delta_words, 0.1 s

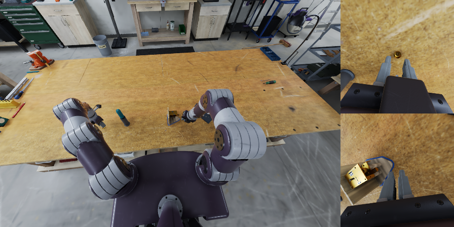R 110 774 447, -26 91 31, 90 35 -26, 12. L -537 799 406, 1 100 -1, -91 1 40, 29. Base. Camera 846, 0 84 54, 100 0 0

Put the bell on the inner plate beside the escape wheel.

R right 0 L down 17 tipaway 0 B500500500
